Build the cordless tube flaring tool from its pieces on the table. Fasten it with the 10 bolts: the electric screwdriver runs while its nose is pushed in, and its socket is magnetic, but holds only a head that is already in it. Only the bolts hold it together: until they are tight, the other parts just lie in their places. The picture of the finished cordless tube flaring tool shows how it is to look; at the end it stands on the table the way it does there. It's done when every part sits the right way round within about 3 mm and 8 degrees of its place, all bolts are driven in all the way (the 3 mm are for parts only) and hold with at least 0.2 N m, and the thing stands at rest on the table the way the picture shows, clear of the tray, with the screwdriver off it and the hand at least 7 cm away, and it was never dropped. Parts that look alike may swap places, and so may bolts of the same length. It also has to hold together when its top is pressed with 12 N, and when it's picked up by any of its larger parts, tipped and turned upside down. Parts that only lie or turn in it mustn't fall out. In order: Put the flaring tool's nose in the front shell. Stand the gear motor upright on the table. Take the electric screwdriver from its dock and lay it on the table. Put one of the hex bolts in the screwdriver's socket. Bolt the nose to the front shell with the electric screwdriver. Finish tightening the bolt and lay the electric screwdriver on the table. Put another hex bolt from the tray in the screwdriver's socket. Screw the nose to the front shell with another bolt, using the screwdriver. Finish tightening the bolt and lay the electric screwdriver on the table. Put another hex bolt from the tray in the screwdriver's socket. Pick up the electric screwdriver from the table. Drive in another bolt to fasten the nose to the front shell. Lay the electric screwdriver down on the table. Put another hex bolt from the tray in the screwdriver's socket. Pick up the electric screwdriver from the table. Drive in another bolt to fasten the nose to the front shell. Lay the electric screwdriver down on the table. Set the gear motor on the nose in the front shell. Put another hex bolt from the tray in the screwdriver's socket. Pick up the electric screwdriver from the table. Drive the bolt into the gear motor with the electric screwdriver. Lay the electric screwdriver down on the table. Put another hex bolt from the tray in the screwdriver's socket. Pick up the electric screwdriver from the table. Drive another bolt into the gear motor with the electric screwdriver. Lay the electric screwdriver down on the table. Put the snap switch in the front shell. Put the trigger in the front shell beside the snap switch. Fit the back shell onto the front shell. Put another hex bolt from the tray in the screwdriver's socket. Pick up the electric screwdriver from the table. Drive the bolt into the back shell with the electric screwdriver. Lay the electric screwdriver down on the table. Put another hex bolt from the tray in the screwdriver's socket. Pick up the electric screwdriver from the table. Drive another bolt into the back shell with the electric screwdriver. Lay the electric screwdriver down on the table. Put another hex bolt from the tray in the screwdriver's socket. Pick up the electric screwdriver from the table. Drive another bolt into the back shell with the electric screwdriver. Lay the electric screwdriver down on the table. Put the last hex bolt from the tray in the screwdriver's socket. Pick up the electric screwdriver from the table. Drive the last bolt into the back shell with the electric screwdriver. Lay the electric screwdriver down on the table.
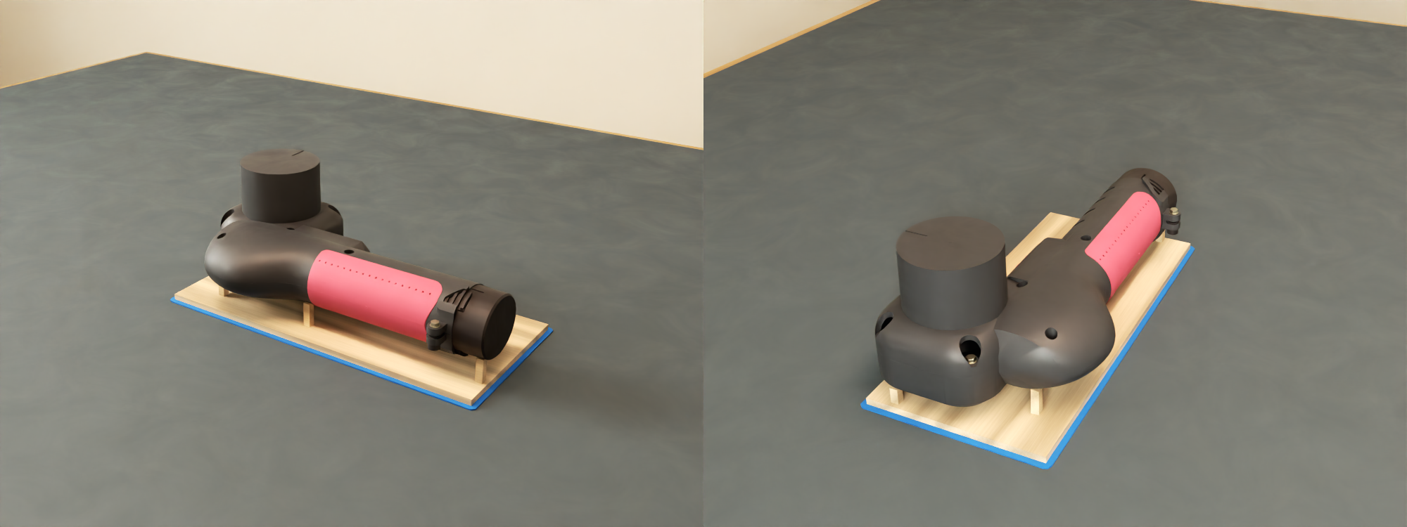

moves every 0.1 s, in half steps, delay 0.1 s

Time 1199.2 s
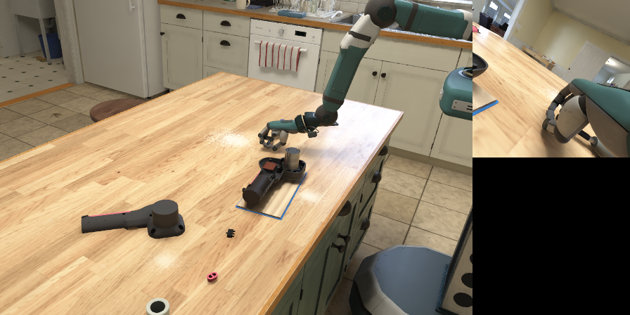C528 R533659569455589492414459530000t518540606i519553608m507545563e610541564

R500498502500500500500
hold
R500498500
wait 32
R500502502
R502502504
R501500506502500500500
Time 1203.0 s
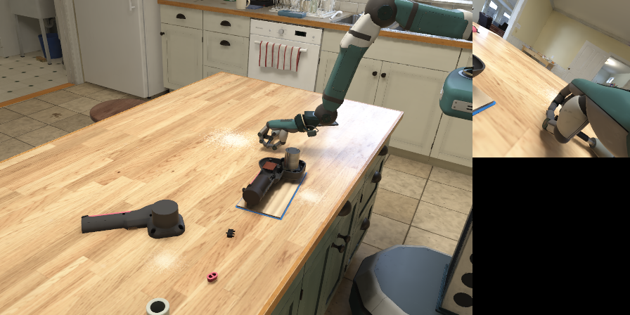C528 R533659569455589493414459530000t518540606i519553608m507545563e610540564

R499500506
R499500506
R501500506500502502500
R502498504500502504500
R502498502499500506500
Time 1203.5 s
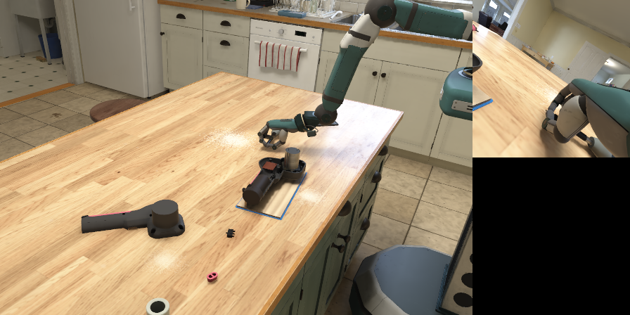C528 R533659570455589494414459530000t519540606i519553608m507545563e610540565

R502500500502500504500
R502500500504500504500
R502500502502500504500
R500502502501500506500
hold
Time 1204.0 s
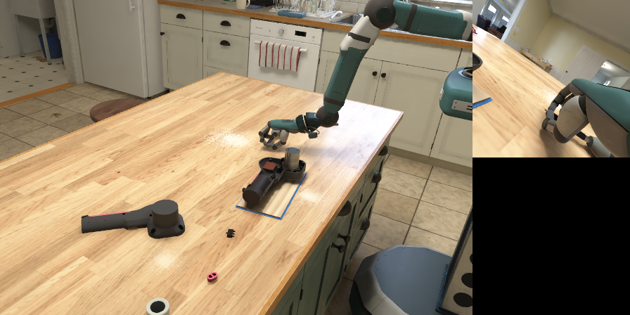C528 R534658571451587495416454529000t519540606i519553608m507545563e610542565

R500500502500500504500
R500498500500500504500
hold
hold
hold
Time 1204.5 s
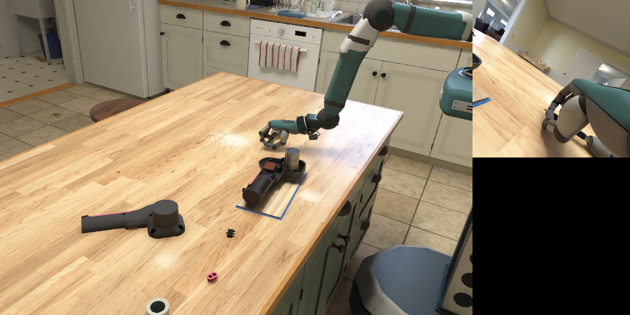C528 R533658571448585495418452529000t519540606i519553608m507545563e609543565

hold
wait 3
Rt499505497
hold
hold
Ri501496497
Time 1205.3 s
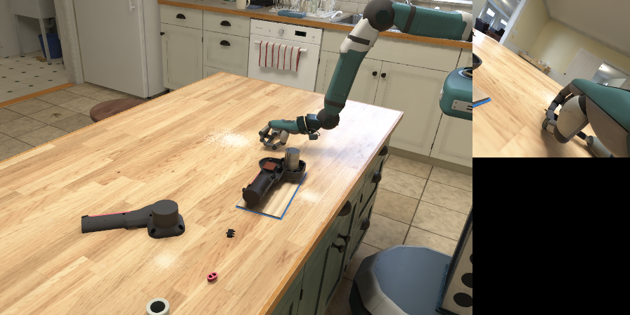C528 R533658571448585495417452529000t518540606i519553608m507545563e609543565

hold
hold
hold
hold
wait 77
R500498500499500494500
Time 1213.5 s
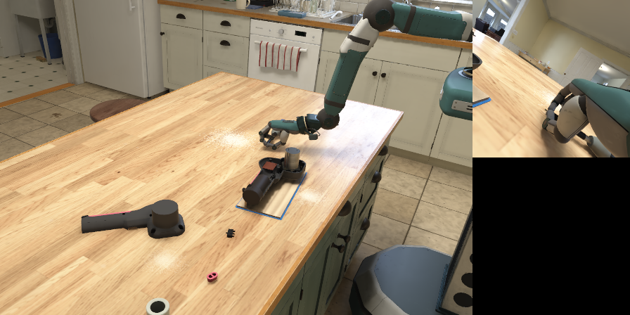C528 R533658571448585495417452529000t518540606i519553608m507545563e609543565

R500498500497500486500
R500498502494502481500
R500500502494502479500
R500500502494502477500
R498500502494502477500
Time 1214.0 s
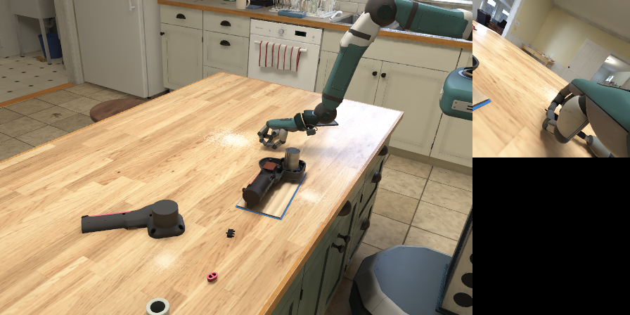C528 R534659571460591492412465532000t518540606i519553608m507545563e610538565

R498500502494502477500
R498498502494502477500
R498498502494504477500
R500498502494504477500
R500498502494502477500
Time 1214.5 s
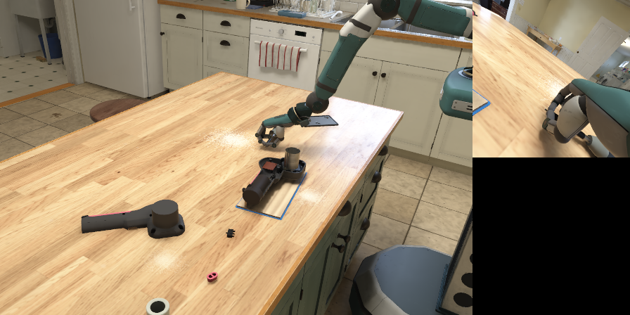C528 R534659571477597488408483535000t518540606i519553608m507545563e611534565

R500500502496502478500
R500500502496502478500
R500500500496502478500
R498500502496502478500
R498500502496502478500
